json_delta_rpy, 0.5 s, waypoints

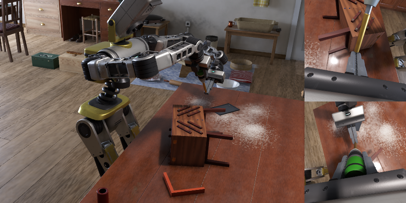R 401 138 313, 0 58 -81, 100 0 0, 37. L 401 233 190, 0 -75 -66, -100 0 0, 2. Base. Camera 987 -1352 885, -45 79 -41, 86 50 2

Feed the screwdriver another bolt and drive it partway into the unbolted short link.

{"right": {"position": {"x": 0.4, "y": 4.5, "z": -5.0}, "rotation": {"roll": 0.1, "pitch": 0.0, "yaw": 0.0}, "grip": 0.00}, "left": {"position": {"x": -0.4, "y": -1.8, "z": 3.1}, "rotation": {"roll": -0.5, "pitch": -0.1, "yaw": -0.1}, "grip": 0.00}}
